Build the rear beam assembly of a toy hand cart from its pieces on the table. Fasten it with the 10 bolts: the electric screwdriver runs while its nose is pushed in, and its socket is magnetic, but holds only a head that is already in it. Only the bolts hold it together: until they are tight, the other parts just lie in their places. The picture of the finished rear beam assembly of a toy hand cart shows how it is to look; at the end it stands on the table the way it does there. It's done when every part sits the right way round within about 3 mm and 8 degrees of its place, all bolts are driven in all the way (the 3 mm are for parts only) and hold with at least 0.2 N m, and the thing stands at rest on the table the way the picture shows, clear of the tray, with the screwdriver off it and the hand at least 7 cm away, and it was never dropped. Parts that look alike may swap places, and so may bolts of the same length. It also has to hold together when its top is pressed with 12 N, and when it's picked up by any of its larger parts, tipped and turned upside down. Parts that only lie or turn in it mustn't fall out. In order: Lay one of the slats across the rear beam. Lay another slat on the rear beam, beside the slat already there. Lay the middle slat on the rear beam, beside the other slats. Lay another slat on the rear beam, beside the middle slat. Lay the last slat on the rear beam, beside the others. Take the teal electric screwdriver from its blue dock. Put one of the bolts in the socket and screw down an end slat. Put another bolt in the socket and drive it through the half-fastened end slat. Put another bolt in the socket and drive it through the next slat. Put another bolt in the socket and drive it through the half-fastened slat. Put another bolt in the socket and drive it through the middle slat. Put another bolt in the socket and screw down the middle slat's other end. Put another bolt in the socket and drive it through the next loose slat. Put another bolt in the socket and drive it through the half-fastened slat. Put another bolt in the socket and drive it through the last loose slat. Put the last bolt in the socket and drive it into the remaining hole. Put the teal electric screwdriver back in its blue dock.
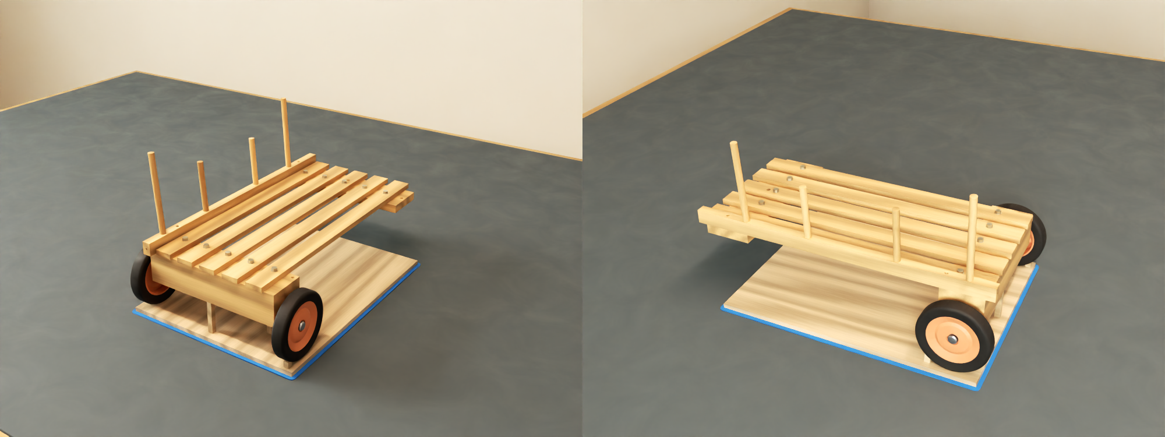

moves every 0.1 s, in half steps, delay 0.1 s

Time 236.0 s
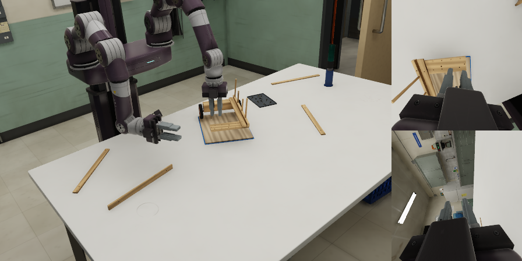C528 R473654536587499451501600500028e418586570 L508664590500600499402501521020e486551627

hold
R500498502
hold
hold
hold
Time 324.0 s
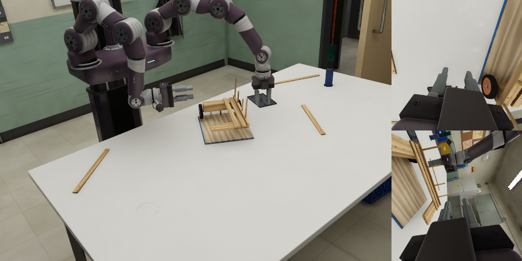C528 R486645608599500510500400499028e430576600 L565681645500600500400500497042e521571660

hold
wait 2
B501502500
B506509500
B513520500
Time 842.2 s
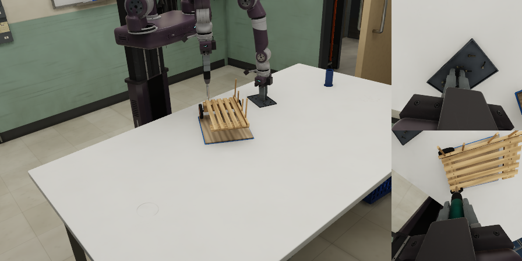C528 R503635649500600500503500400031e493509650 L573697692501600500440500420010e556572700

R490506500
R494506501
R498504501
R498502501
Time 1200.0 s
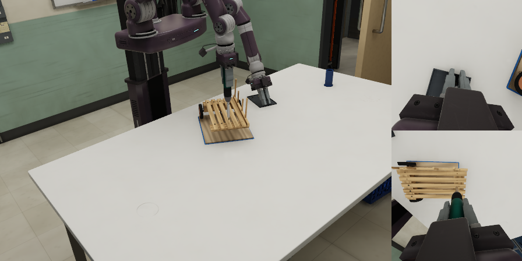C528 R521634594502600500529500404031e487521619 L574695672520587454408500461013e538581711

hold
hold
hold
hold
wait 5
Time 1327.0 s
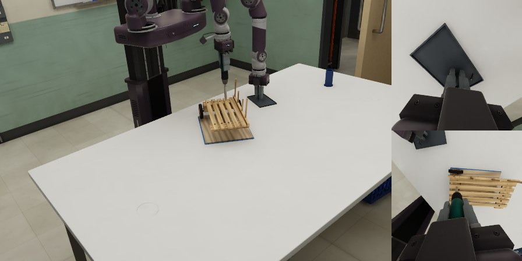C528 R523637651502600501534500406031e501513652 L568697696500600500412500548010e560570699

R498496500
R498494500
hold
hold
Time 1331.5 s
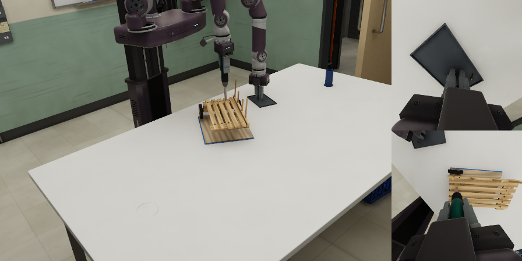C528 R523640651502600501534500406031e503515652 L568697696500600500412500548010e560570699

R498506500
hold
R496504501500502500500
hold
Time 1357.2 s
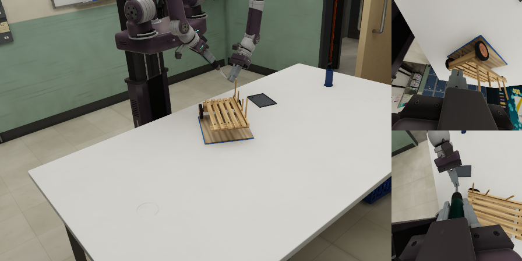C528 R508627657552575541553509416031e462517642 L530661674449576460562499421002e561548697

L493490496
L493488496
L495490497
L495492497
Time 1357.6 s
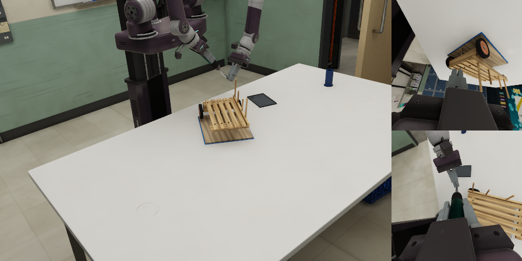C528 R508627657552575541553509416031e462517642 L529659673449576460561499421002e560546696

L496494499
L496496499
hold
L496496499
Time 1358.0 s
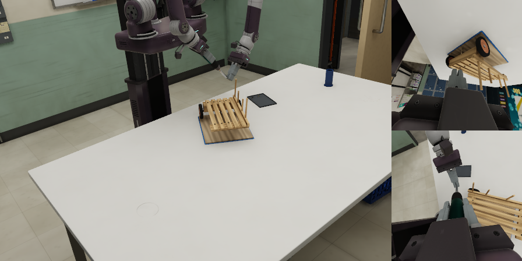C528 R508627657552575541553509416031e462517642 L528658673449576460562499421002e560545695

hold
R498498501 L498498501
hold
hold
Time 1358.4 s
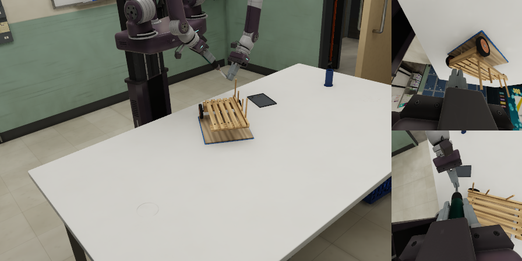C528 R508627657552575541553509416031e462516642 L528658673449576460561499421002e559545695

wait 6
L498498501502500500500
L496498501503506503500
L493496502507510506500
L494496501508512508500
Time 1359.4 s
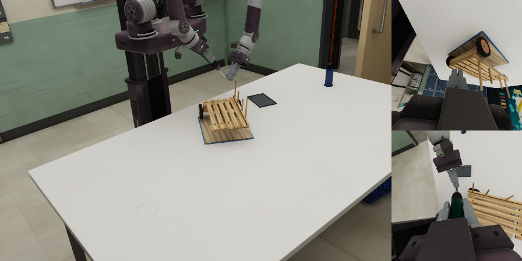C528 R508627657552575541553509416031e462516642 L528658673448576461560501420002e559545695

L498498500507512506500
L498500500500504500500
L500498500495492495500
R498496501 L500496502493488494500
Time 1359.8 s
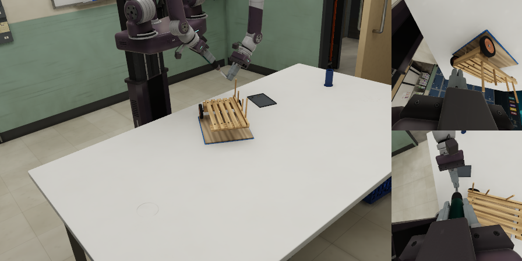C528 R508627657552575541553509416031e462517642 L528658673443576468555506417002e558545693

L499498504491488494500
L500498502491486494500
L500498502491486494500
L498500500491488494500
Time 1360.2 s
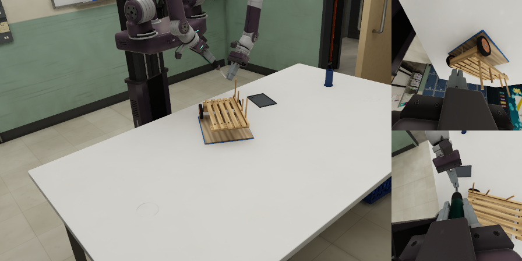C528 R508627657552575541553509416031e463517641 L528658673450576459563499422002e559545696

L498500501494488492500
L498500501495492495500
L498498500
hold
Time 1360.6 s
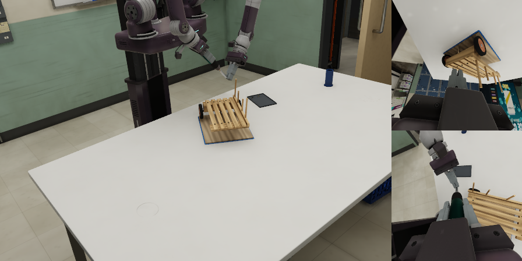C528 R508627657552575541553509416031e463517641 L528658673457576451568492428002e560546698

hold
hold
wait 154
L498500501500500500515
L498500501500500500508
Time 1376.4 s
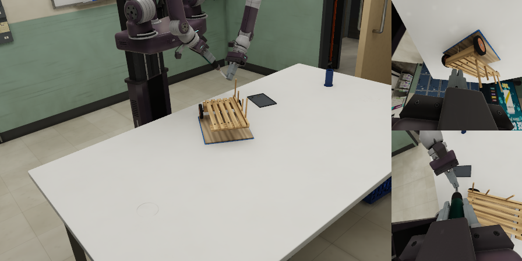C528 R508627657552575541553509416031e462516642 L528658673457576451568492427002e560546698

hold
hold
hold
hold
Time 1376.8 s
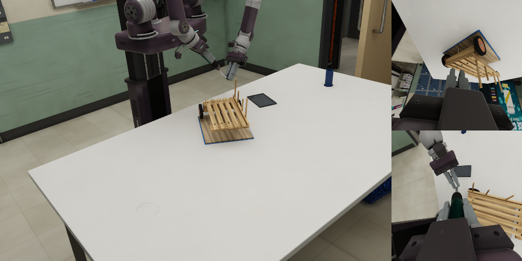C528 R508627657552575541553509416031e462516642 L528658673457575451568492427010e560546698

hold
R496494499
R495490497
R492486490500500500500
R492484482498500501500 L500498502
R498486467494500507500 L505498505
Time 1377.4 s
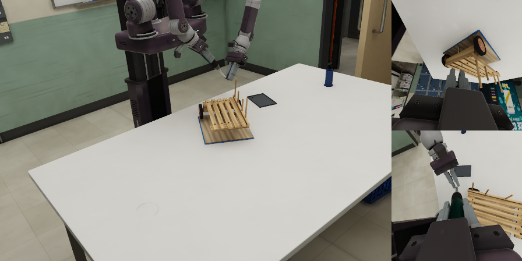C528 R507625656552575541553509416031e461515641 L528658673457575451568492427010e560546698

R507490452491500510500 L510498511500502498500
R520500433488500516500 L519500517499506496500
R528508418483500521500 L527502523496512489500
R534512409480502522500 L533506526494524480500
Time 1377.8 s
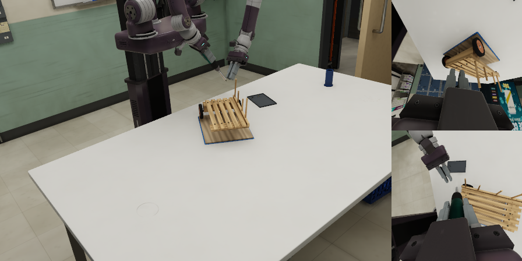C528 R508624646545581536553508415031e463512638 L530658675457576451567491426010e561545700

R536510408480502522500 L535510527490536471500
R537508406480502524500 L533516526488548464500
R538506408478500524500 L527520523487554460500
R538506410478500522500 L528522521487558458500
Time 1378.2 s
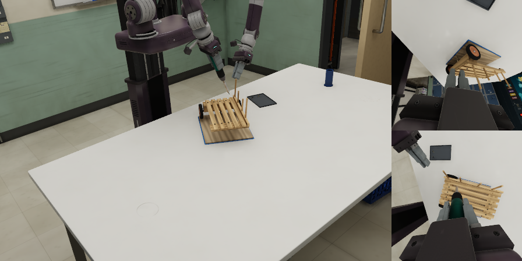C528 R515627627529592524551506414031e473511630 L537661680460581456544475414010e563545705

R537506412481500520500 L528522521489560458500
R535506412481502520500 L528522521491560461500
R533506413480502522500 L526522521492560463500
R528508424483500519500 L525524523494562466500
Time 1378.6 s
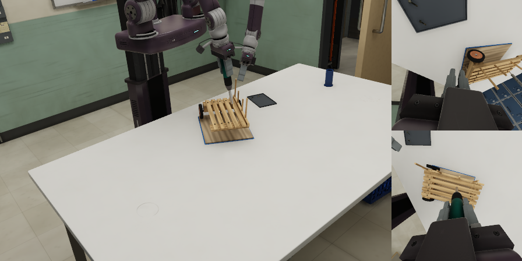C528 R523629608513598511551503414031e483515624 L544666684468588464495461408010e562546705

R520512443487500513500 L526524521496564466500
R512512468490500506500 L528524521496564466500
R506510485 L528524521497566468500e499514494
R501508496498500500500 L530526522499568469500
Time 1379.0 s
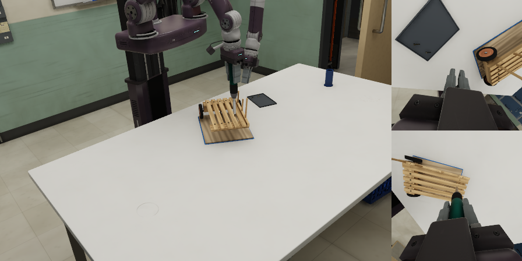C528 R528632595502600502550501413031e488522621 L550671689476593473445464424010e561548705

R500504500 L530528520501570471500
R500502502 L530528520502570474500
L530526522504570474500
L528528521506570477500
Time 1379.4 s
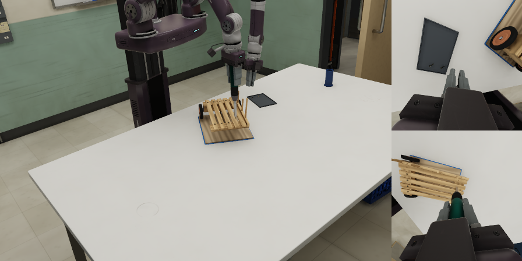C528 R528634595502600501550500413031e490523620 L557677693484597483410479462010e561552705

L528530521507570479500
L526530521509568481500
L524528520508562483500
L521528517508554485500
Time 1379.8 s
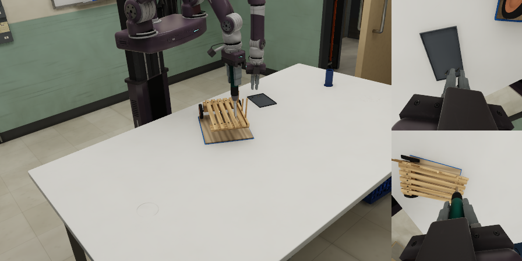C528 R528634595502600501550500413031e490523620 L563684697493600494401494511010e559557704

L515528514507542489500
L510524509504528493500
L505520505503514497500
L501512502
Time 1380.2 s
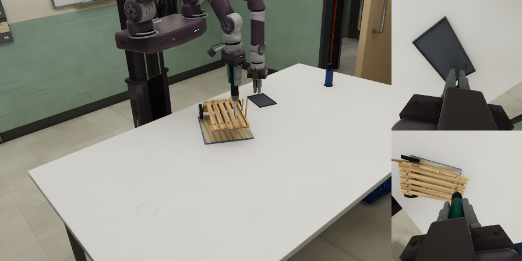C528 R528634595502600501550500413031e490523620 L567690700499600499409500542010e559563704

L498506501500500498500
hold
hold
hold
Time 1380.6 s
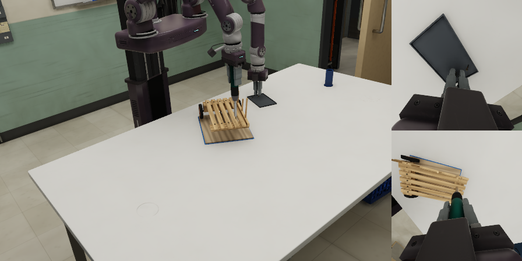C528 R528634595502600501550500413031e490523620 L567692700500600500410500544010e558565704

L498498500
hold
hold
hold
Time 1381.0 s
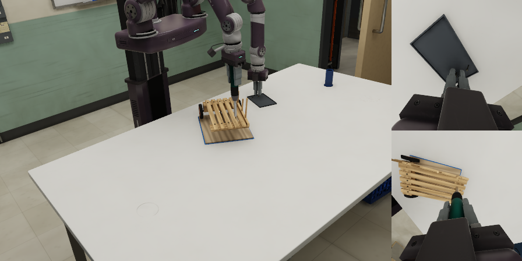C528 R528634595502600501550500413031e490523620 L567692700500600500410500544010e558565704

hold
hold
hold
hold
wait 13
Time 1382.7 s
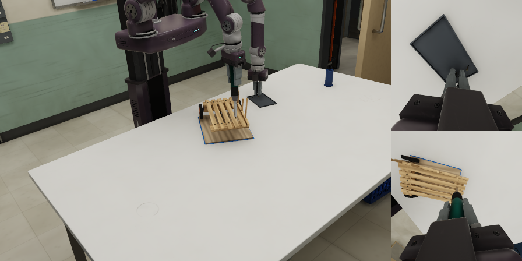C528 R528634595502600501550500413031e490523620 L567692700500600500410500544010e558565704

hold
hold
hold
hold
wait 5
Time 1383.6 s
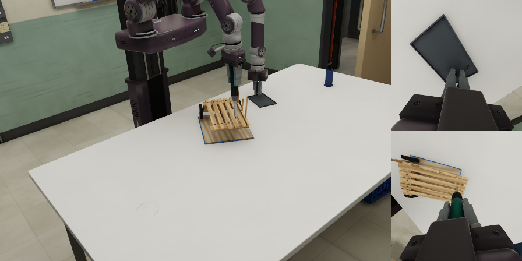C528 R528634595502600501550500413031e490523620 L567692700500600500410500544010e558565704

hold
hold
hold
hold
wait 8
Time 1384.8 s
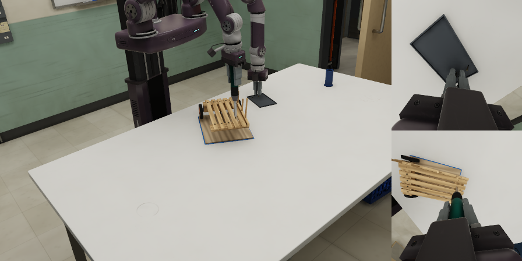C528 R528634595502600501550500413031e490523620 L567692700500600500410500544010e558565704

hold
hold
hold
hold
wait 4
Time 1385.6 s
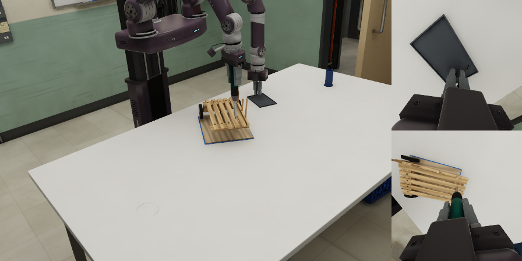C528 R528634595502600501550500413031e490523620 L567692700500600500410500544010e558565704

hold
hold
hold
hold
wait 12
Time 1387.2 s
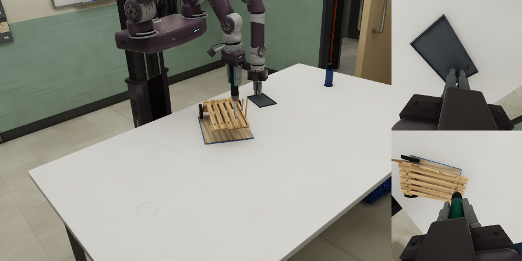C528 R528634595502600501550500413031e490523620 L567692700500600500410500544010e558565704

hold
hold
hold
hold
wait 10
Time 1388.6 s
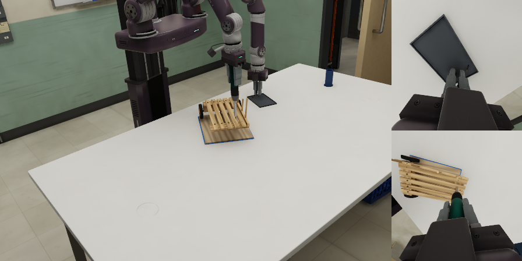C528 R528634595502600501550500413031e490523620 L567692700500600500410500544010e558565704

hold
hold
hold
hold
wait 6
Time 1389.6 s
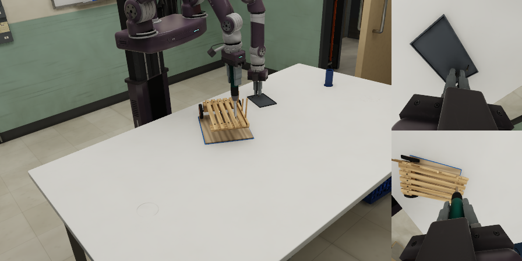C528 R528634595502600501550500413031e490523620 L567692700500600500410500544010e558565704

L498500501
L498504501
L496506501
L496508501
L498508501
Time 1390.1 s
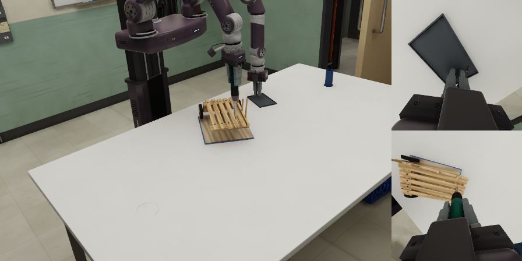C528 R528634595502600501550500413031e490523620 L567693700500600500410500544010e558566704

L498508501
L498506500
L498506500
L498506500
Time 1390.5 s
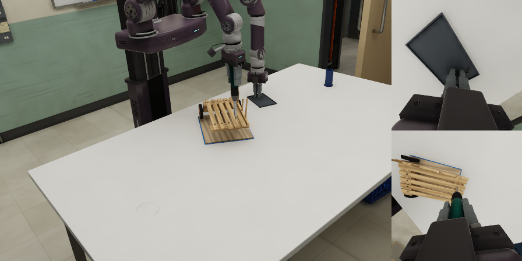C528 R528634595502600501550500413031e490523620 L567695700500600500410500544010e558568704

hold
L498500501
L498500501
L498502501
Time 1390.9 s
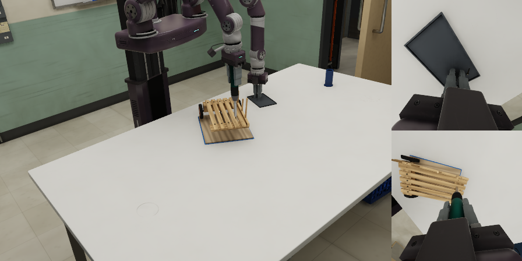C528 R528634595502600501550500413031e490523620 L567696700500600500410500544010e558569703

hold
hold
hold
hold
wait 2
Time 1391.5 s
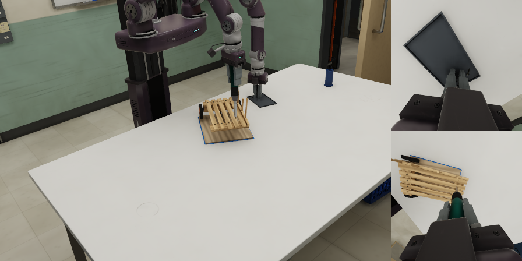C528 R528634595502600501550500413031e490523620 L567697700500600500410500544010e558570703

hold
hold
hold
hold
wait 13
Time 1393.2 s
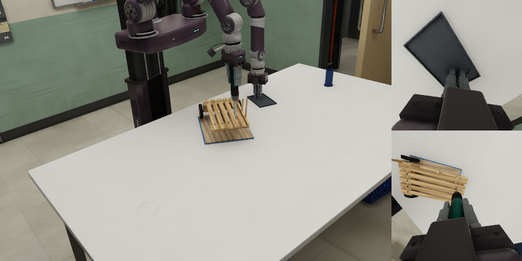C528 R528634595502600501550500413031e490523620 L567697700500600500410500544010e558570703

hold
hold
hold
hold
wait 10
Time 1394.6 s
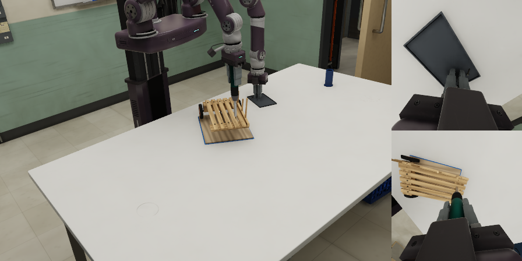C528 R528634595502600501550500413031e490523620 L567697700500600500410500544010e558570703

hold
hold
hold
hold
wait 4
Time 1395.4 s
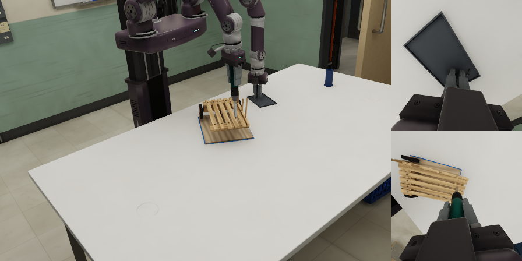C528 R528634595502600501550500413031e490523620 L567697700500600500410500544010e558570703

hold
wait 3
R496498501
R494502499
R494504499
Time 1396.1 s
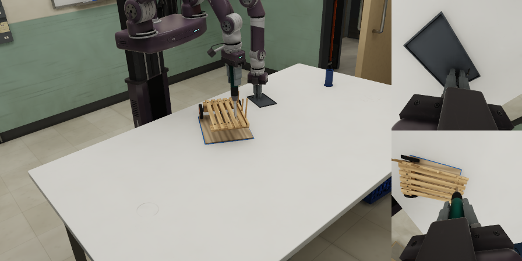C528 R528634595502600501550500413031e490523620 L567697700500600500410500544010e558570703

R496504499
R498504501
R498506501
R498504501
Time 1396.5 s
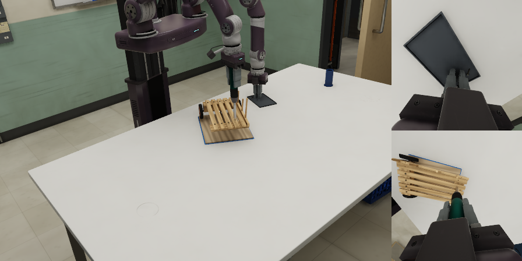C528 R528636594502600501550500413031e490524619 L567697700500600500410500544010e558570703

R498500501
R498498501
R498500501
hold
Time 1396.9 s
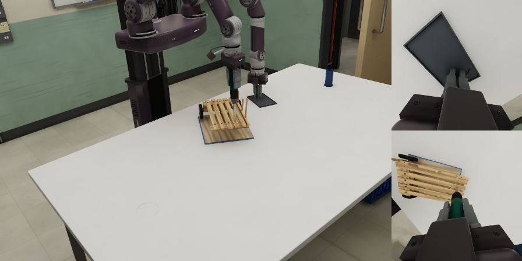C528 R528637595502600501550500413031e490525619 L567697700500600500410500544010e558570703

R500498500
R500498500
R498500501
hold
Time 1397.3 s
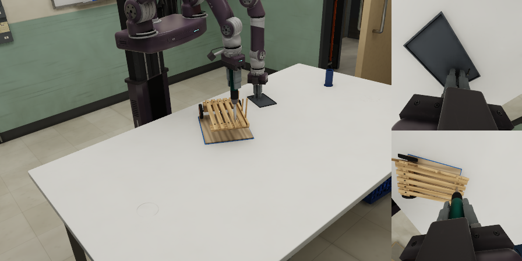C528 R528637594502600501550500413031e491525619 L567697700500600500410500544010e558570703

R498500501
hold
R498500500
R498500501
